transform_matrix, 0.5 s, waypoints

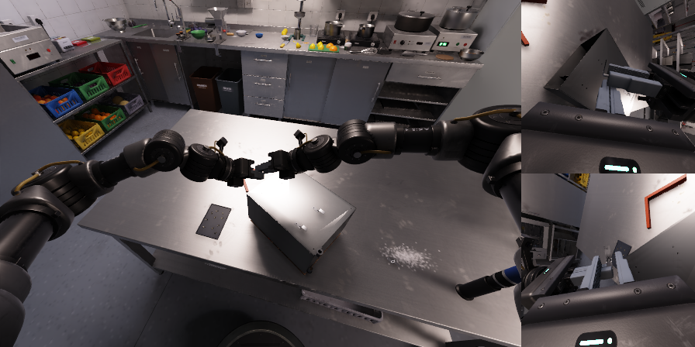R 575 -9 1049, 34 71 -61, 35 -70 -62, 26. L 555 1 1039, 34 -71 -61, -35 -70 62, 0. Base. Camera 130 0 1505, 68 0 -73, -1 -100 0
right matrix: 0.869 0.354 0.345 0.575 0.005 -0.704 0.710 -0.009 0.494 -0.615 -0.614 1.049; gripper: 0.026
left matrix: 0.872 -0.347 0.344 0.555 0.000 -0.704 -0.710 0.001 0.489 0.620 -0.614 1.039; gripper: 0.000
base: 0.000 0.000 0.000

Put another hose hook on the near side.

right matrix: 0.869 0.354 0.346 0.576 0.004 -0.705 0.710 -0.008 0.495 -0.615 -0.614 1.047; gripper: 0.000
left matrix: 0.872 -0.347 0.344 0.555 0.000 -0.704 -0.710 0.001 0.489 0.619 -0.614 1.040
